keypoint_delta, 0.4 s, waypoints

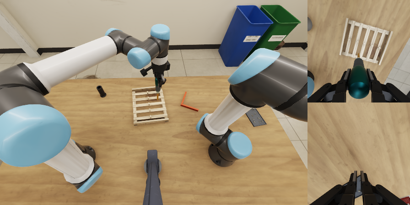R 604 768 498, 13 99 -7, 44 1 90, 8. L 26 562 497, 0 100 -1, -38 1 93, 37. Camera 850, 0 85 53, 100 0 0

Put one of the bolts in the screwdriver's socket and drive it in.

R588518378502497486515498489 L499499500504500492497500510
